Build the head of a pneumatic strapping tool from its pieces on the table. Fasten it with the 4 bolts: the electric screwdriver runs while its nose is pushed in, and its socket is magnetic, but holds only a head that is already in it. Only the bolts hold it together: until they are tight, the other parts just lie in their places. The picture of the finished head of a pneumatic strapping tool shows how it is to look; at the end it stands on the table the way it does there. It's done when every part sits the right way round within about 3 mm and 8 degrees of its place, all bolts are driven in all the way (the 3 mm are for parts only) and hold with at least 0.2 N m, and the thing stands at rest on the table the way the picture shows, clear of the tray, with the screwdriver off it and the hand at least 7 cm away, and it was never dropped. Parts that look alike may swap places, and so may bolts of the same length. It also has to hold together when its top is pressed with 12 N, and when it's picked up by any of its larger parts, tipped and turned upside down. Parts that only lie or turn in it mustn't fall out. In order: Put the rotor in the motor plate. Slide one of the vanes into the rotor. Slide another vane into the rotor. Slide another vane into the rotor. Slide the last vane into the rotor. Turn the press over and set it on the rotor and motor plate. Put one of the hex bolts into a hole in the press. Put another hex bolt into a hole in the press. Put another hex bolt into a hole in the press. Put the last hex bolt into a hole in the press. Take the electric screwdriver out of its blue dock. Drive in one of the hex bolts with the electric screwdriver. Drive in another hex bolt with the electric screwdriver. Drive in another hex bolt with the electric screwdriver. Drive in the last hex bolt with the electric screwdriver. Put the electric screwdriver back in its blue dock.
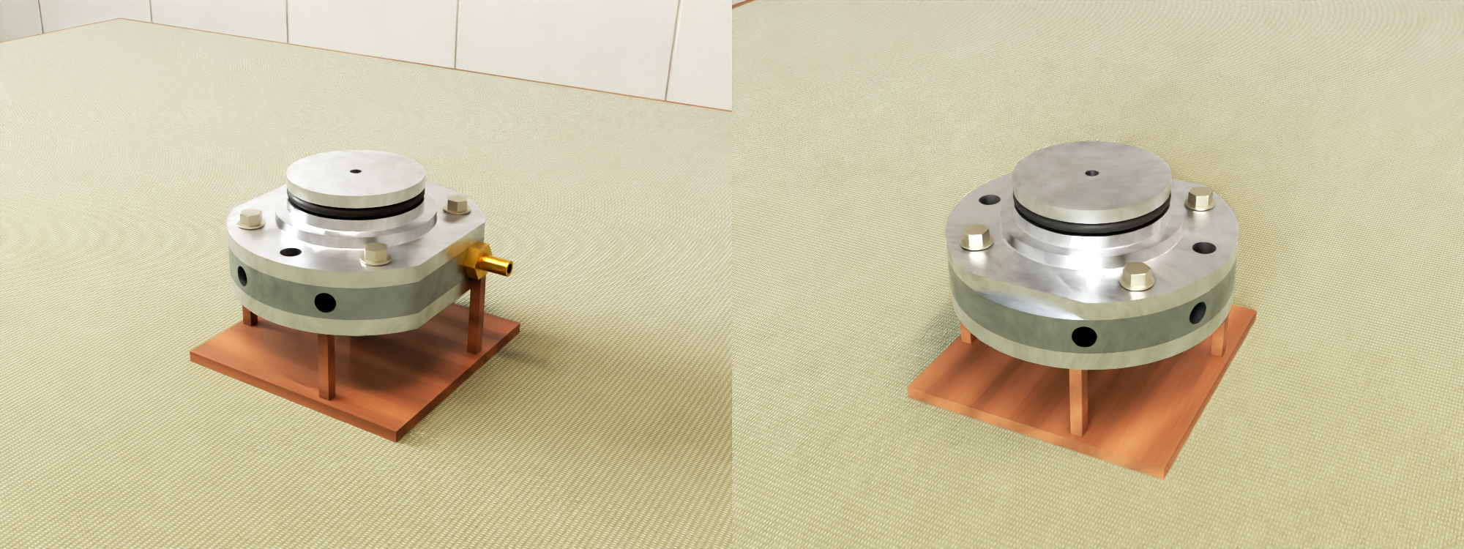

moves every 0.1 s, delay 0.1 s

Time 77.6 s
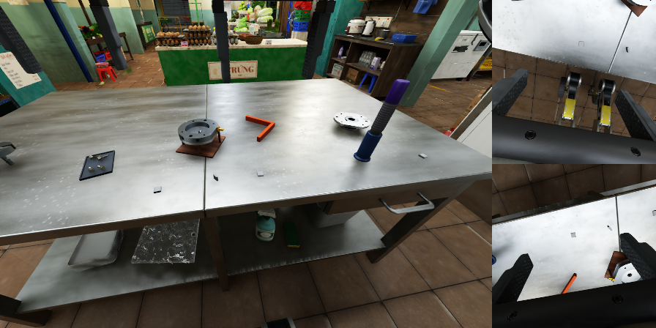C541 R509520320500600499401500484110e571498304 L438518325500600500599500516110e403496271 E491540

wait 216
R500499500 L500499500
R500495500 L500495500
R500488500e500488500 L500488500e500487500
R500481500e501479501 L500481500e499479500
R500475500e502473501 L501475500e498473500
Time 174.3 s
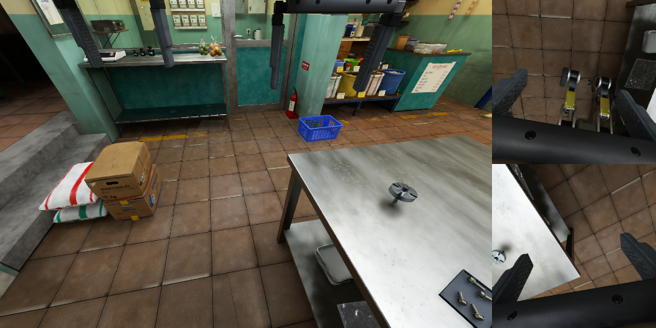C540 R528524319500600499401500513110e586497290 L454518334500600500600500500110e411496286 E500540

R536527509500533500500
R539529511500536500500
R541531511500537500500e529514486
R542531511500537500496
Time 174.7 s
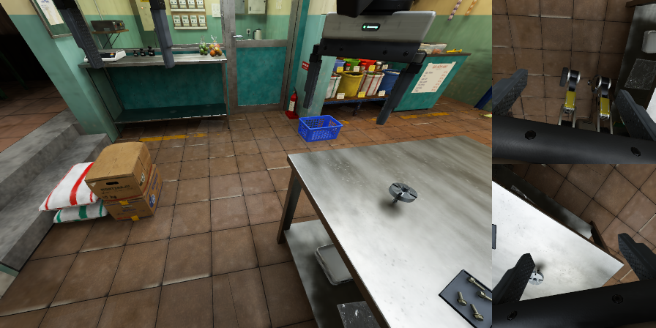C540 R544536323500600499420500560105e598499283 L454519334500600500600500500110e411496286 E500540

R542531510500537500500
R542531510500537500497
R542531510500537500500
R542530510500537500500e517514485
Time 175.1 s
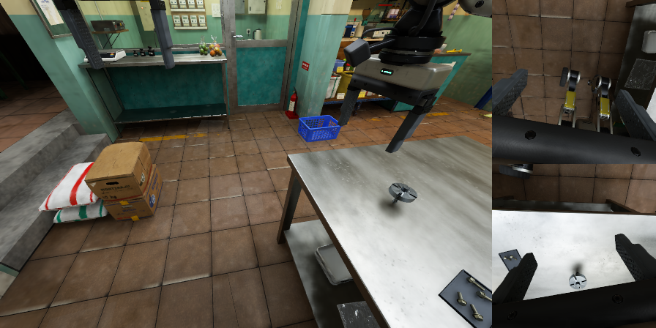C540 R562549328499600500464500593098e610506277 L454519334500600500600500500110e411496286 E500540

R543530510500537500500
R543529511500537499496
R543531512500537499500
R542532512500536500500
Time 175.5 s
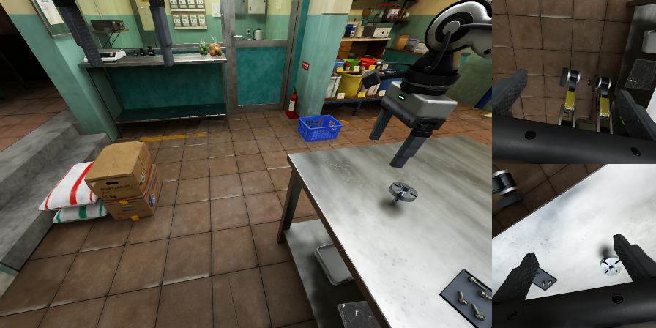C540 R580562332499600499519501598094e616512271 L454518334500600500600500500110e411496286 E500540

R542533511500536500500
R542533511500537499495e505510496
R542533511500537499500
R541531512501537500500
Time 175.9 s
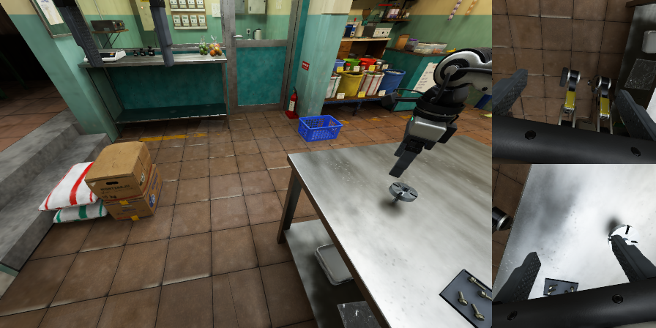C540 R599576337499600499568501573089e620518269 L454518334500600500600500500110e411496286 E500540

R541530512501537500500
R540529512500536499496
R538529511500536499500
R532528509501535500500
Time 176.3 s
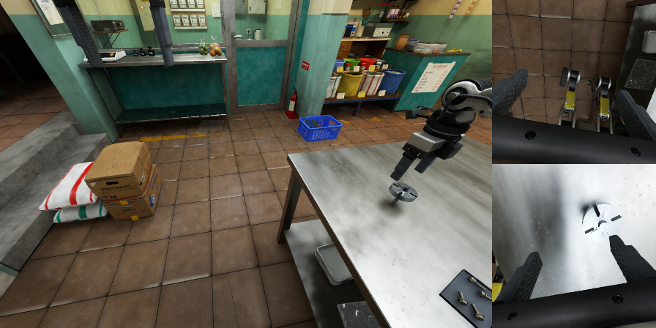C540 R616589342500600499596501526085e620523271 L454518334500600500600500500110e411496286 E500540

R524525506501531500500
R514519504500524499500e495505508
R506512502500515499500
R501506501501508500503
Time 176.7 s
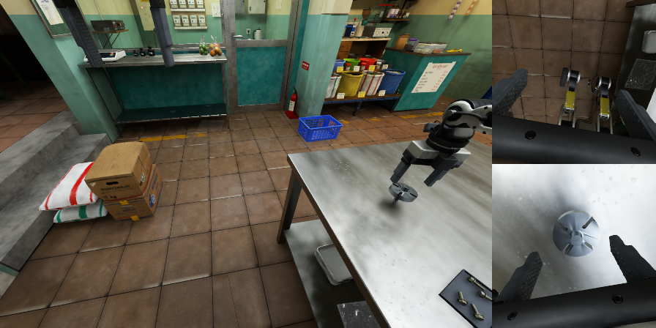C540 R625600345500600499599500484085e618528275 L454518334500600500600500500110e411496286 E500540

R500503500
R500501500500501500496
hold
hold
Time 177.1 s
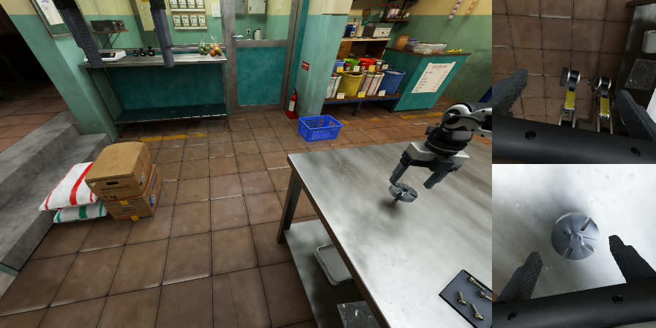C540 R626601345500600500598500479084e617528275 L454518334500600500600500500110e411496286 E500540

hold
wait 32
R500500500500500500487
R500501500
R501502500500500500475
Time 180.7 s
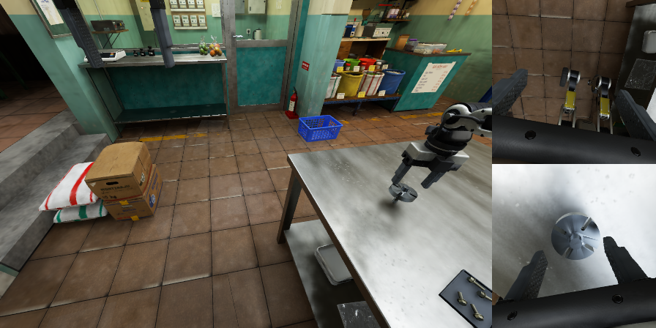C540 R626601345500600500598500480071e617528275 L454518334500600500600500500110e411496286 E500540

R501504501
R502505501500500500486
R501505501
R501505501
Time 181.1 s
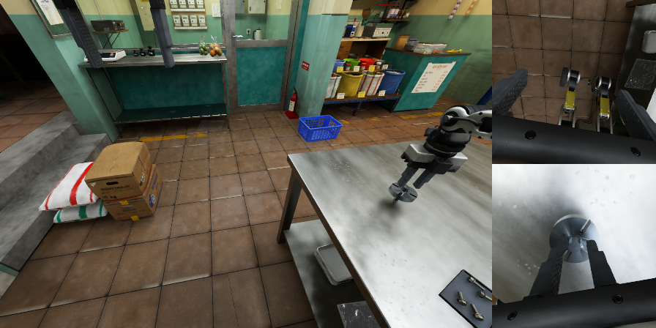C540 R626603345500600500598500480032e617529276 L454518334500600500600500500110e411496286 E500540

R500505500
R500506500
R501506500
R501505500
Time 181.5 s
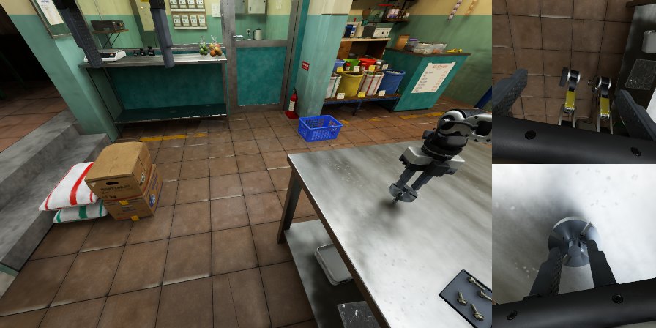C540 R626605345500600500598500480032e617530276 L454518334500600500600500500110e411496286 E500540

R500505500
R500505500
R500504500
R500502500
